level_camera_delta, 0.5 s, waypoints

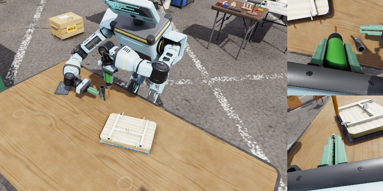R -243 963 1119, 92 23 -33, -34 0 -94, 3. L -154 813 1072, 1 100 0, -82 1 57, 33. Base. Camera 1094, 5 65 76, 100 -7 0

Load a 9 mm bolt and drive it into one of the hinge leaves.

R500501500500500500503 L422486534500500501490 B500500500
